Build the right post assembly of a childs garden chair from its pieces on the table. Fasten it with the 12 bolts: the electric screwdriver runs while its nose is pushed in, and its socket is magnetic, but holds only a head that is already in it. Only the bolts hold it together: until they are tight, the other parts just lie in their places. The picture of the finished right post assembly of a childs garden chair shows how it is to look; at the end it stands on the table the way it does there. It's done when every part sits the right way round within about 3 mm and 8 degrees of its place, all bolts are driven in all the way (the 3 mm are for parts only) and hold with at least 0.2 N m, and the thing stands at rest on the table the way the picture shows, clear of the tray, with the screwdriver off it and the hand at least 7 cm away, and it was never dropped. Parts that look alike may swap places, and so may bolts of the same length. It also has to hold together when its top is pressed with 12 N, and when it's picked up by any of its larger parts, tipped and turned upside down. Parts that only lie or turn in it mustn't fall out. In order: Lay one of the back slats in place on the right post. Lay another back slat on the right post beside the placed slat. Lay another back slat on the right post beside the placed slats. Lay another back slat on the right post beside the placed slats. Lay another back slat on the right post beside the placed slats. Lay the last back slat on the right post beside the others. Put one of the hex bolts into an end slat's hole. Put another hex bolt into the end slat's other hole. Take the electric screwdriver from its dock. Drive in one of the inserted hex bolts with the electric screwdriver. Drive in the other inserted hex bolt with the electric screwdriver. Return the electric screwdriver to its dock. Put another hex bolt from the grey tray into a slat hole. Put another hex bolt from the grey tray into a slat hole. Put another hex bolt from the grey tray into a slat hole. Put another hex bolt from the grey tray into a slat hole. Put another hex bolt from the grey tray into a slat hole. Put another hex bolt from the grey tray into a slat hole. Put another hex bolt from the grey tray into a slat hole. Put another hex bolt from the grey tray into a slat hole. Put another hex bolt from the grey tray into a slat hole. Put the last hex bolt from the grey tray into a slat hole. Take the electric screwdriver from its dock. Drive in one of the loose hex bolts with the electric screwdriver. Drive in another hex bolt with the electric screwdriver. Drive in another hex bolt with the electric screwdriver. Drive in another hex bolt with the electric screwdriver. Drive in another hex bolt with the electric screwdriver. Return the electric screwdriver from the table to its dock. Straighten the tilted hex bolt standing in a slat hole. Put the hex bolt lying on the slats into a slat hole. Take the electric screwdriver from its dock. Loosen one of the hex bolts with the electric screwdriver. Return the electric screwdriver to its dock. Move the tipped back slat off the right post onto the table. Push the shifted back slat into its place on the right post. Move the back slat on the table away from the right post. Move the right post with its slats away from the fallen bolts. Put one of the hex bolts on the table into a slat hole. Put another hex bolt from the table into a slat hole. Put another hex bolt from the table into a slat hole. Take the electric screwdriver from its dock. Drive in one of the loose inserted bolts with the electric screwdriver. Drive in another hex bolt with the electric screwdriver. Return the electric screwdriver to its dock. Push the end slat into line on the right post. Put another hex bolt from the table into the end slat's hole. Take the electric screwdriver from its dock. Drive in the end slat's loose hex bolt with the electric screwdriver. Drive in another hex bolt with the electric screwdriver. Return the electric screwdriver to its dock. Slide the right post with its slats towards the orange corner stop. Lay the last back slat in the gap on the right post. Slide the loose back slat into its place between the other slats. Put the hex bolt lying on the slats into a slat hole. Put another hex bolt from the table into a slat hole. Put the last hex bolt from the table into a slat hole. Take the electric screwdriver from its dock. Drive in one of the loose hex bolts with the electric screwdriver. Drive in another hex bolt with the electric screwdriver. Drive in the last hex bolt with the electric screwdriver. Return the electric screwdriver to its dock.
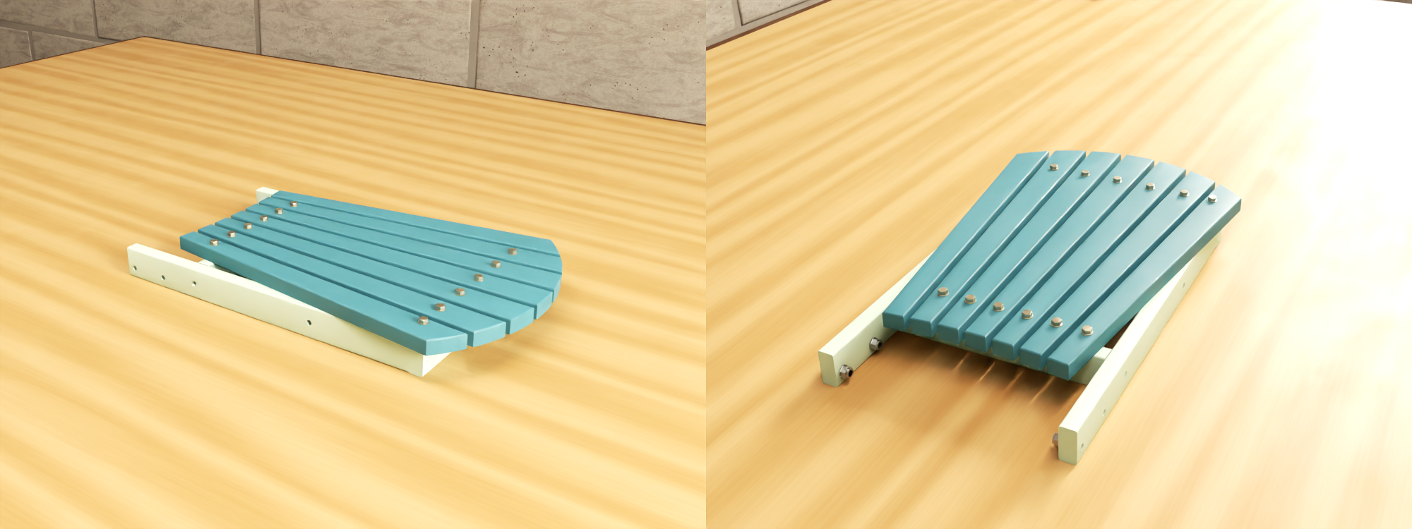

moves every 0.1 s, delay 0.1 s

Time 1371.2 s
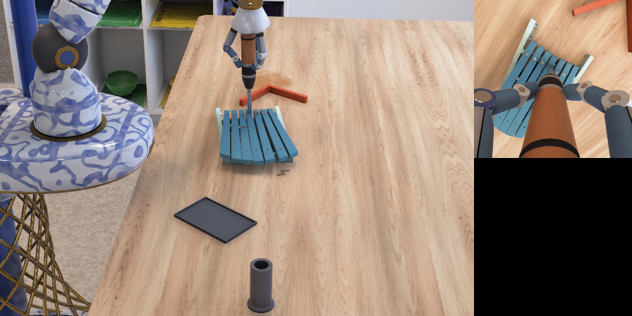C529 R509683702500600508600499508029t500473644i518510643m482509642e457578649

hold
hold
hold
hold
hold
